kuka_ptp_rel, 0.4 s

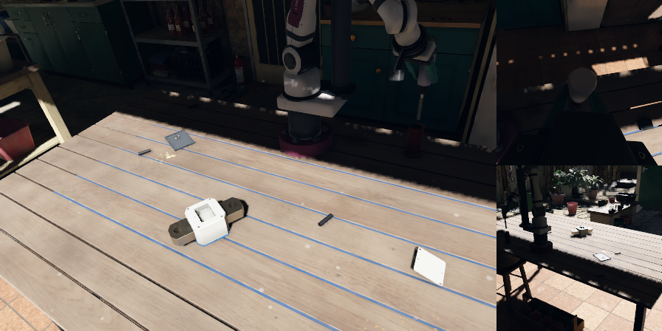R joints -71 5 125 27 73 -141, -56 317 242, -62 17 -77, 26 96 0, 33. Camera 872 454 650, -63 -51 -59, -54 83 -14

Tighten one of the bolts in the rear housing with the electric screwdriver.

PTP_REL {A1 10.49, A2 1.96, A3 -1.88, A4 0.10, A5 -0.63, A6 0.92}
GRIP(0.0)
